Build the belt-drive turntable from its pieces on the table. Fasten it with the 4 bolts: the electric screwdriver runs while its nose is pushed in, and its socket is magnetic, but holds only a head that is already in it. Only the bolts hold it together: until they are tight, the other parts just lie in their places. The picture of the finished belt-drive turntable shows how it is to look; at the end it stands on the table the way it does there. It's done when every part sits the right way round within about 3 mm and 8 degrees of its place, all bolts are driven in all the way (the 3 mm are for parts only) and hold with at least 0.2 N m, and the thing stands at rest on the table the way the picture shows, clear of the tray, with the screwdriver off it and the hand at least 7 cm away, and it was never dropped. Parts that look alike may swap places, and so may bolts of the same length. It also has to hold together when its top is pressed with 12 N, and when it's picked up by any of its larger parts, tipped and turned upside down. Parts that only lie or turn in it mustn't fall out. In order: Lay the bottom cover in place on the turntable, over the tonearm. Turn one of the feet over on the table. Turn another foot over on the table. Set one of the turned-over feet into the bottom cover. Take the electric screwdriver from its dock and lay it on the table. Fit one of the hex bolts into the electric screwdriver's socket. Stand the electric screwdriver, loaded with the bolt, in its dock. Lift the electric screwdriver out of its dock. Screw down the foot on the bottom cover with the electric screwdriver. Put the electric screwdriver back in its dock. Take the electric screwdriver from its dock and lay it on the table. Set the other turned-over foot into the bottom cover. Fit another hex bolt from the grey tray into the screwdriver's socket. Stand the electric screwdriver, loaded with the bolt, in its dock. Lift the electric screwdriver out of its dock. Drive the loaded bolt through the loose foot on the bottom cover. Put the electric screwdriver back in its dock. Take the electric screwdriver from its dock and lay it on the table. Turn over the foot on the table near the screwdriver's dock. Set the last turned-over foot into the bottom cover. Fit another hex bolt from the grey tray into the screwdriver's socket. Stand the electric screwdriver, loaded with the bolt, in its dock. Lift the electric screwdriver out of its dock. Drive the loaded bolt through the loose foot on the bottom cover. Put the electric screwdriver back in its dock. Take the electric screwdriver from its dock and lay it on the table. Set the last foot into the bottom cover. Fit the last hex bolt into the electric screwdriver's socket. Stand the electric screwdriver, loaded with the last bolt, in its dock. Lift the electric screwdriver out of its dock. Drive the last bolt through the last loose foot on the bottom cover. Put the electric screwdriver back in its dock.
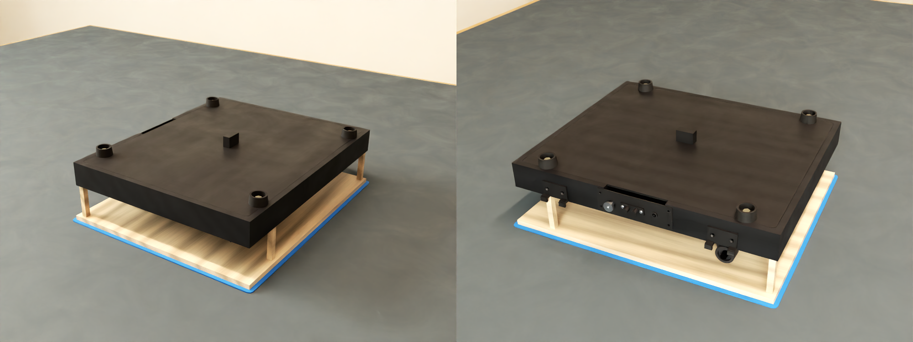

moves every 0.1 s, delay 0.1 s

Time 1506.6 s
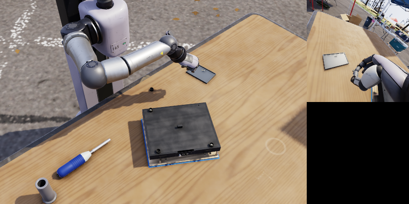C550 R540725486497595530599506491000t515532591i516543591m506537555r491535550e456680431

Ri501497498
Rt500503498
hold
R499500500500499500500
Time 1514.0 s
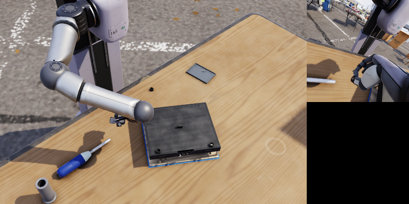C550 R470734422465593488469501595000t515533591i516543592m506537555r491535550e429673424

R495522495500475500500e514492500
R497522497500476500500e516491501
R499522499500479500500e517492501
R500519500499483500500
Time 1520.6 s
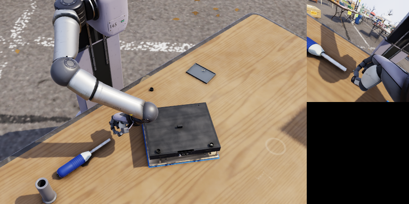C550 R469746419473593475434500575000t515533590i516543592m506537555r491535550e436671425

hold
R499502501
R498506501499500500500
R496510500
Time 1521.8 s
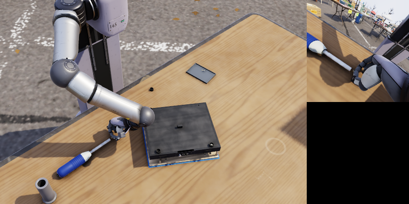C550 R466751418473593475434501575000t515533591i516543591m506537555r491535550e435673425

hold
hold
hold
hold
hold
hold
hold
hold
Rt500503498
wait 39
Rt499503498
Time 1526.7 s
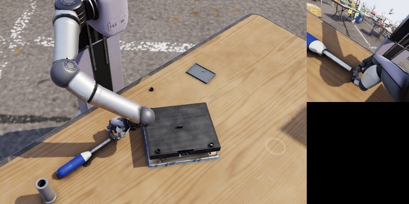C550 R466751418473593475434501575000t515533590i516543591m506537555r491535550e435673425

hold
hold
hold
hold
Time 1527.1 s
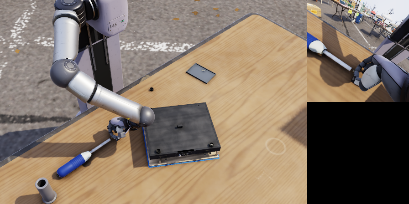C550 R466751418473593475434501575000t514533590i516543591m506537555r491535550e435673425

hold
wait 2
Rt501503499
hold
hold
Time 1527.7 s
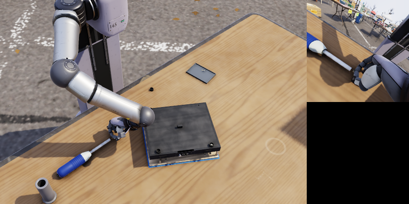C550 R466751418473593475434501575000t514533590i516543591m506537555r491535550e435673425

hold
hold
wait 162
B500498500
B500495500
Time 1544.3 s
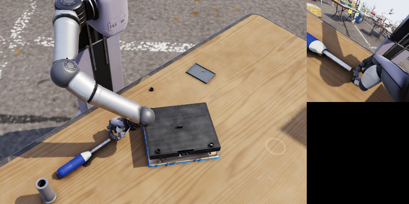C550 R466751418473593475434501575000t514533590i516543591m506537555r491535550e435673425

B500495500
hold
hold
Rt501504498
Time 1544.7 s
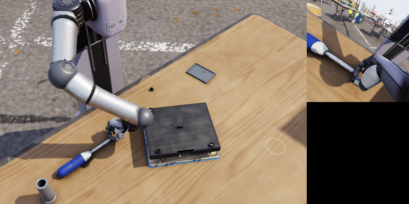C550 R465751417473593475434501575000t515533590i516543591m506537555r491535550e434673424

hold
hold
hold
hold
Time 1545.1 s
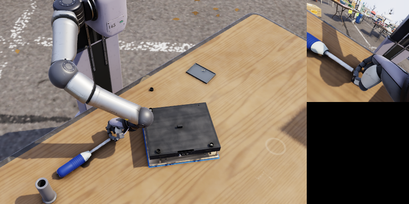C550 R465751417473593475434501575000t515533590i516543591m506537555r491535550e434673424

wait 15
R499499500
Ri500498499
hold
R500500501
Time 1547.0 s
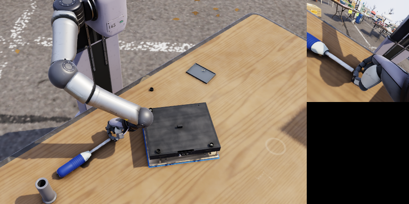C550 R465751417473593475434501575000t515533590i516544591m506537555r491535550e434673424

R500500501
hold
hold
R499500501
hold
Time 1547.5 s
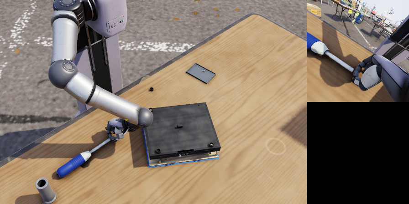C550 R465751417473593475434501575000t515533590i516544591m506537555r491535550e434673424

hold
R500500500
R500501500
hold
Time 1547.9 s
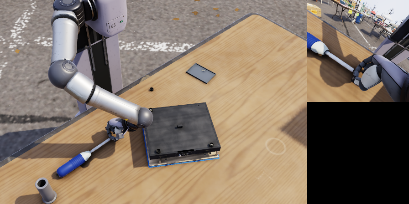C550 R465752417473593475434502575000t515533590i516544591m506537555r491535550e434673424

hold
R500500501
hold
hold
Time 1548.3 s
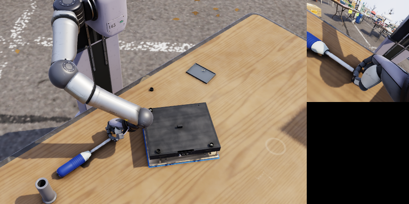C550 R465752417473593475434501575000t515533590i516544591m506537555r491535550e434673424

hold
hold
hold
Rt500503498
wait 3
Re549445507
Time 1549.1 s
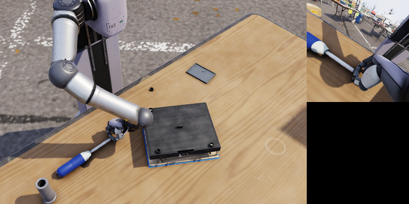C550 R465752417473593475434501575000t515533590i516544591m506537555r491535550e434673424

hold
hold
hold
hold
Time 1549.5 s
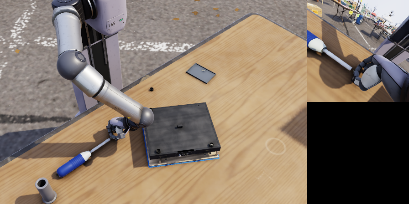C550 R465752418473593475433501574000t515533590i516544591m506537555r491535550e446660426

hold
hold
hold
hold
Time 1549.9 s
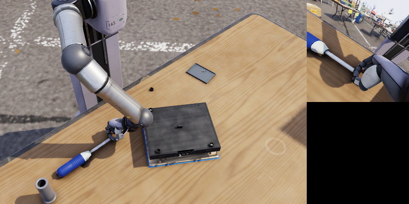C550 R465752417473593475434501575000t515533590i516544592m506537555r491535550e447659426

hold
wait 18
Ri500497498
hold
hold
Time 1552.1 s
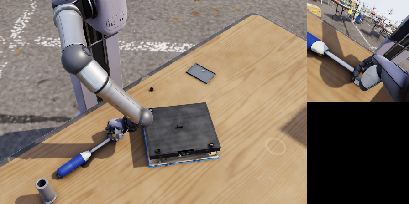C550 R465752417473593475434501575000t515533590i516544591m506537555r491535550e447659426

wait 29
R499499502
hold
R499498502
R499498502
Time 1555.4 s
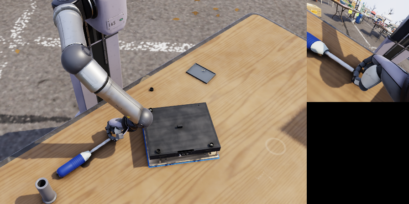C550 R465752417473593475434501575000t515533590i516544591m506537555r491535550e446659426

R499498502
R498499502
hold
R499499502
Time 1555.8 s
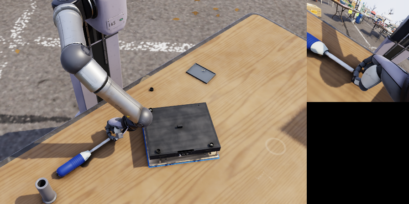C550 R464752418473593475434501575000t515533590i516544591m506537555r491535550e446658426

R499499502
R499499502
R499499502
R499499502
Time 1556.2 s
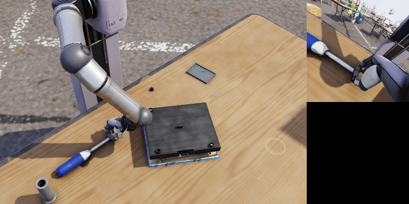C550 R464752418473593475434501575000t515533590i516544591m506537555r491535550e446658426

hold
hold
hold
hold
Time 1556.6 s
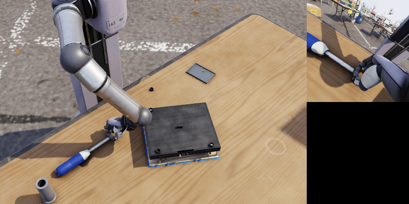C550 R464752418473593475434501575000t515533590i516543591m506537555r491535550e446658426

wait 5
Re528481510
hold
hold
hold
hold
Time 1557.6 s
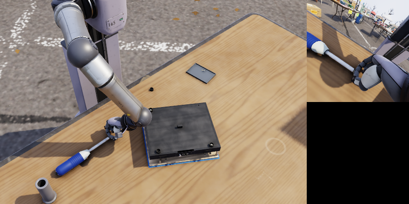C550 R464752418473593475434501575000t515533590i516543591m506537555r491535550e452654428

R500499501
hold
hold
hold
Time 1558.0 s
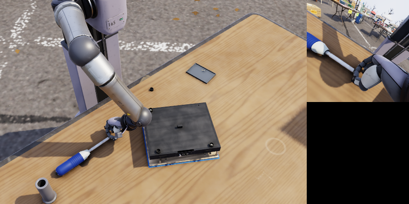C550 R464752418473593475434501575000t515533590i516543591m506537555r491535550e453653428

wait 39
R499499501
R499499502
hold
R498499502
hold
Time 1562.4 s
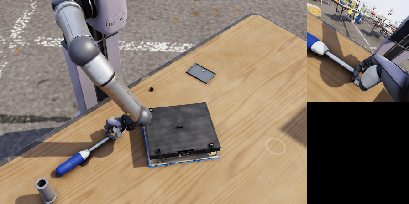C550 R463752419473593475434501575000t515533590i516543591m506537555r491535550e452653428

hold
R499499502
R499500502
R498500502
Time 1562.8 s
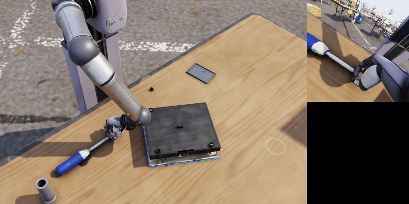C550 R463751419473593475434501575000t515533590i516543591m506537555r491535550e452653428

hold
R499499502
R499499502
hold
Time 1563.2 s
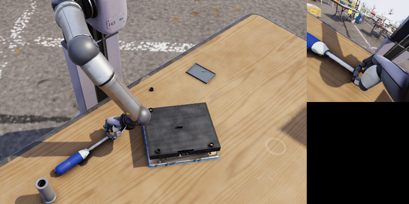C550 R463751419473593475434501575000t515533590i516543591m506537555r491535550e452653428

hold
hold
hold
hold
hold
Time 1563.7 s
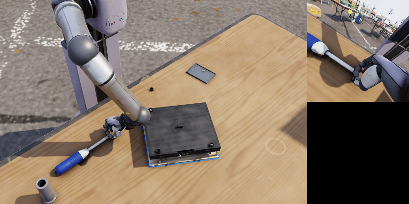C550 R463751419473593475434501575000t515533590i516543591m506537555r491535550e452653428

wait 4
Re517491508
hold
R500499501
hold
hold
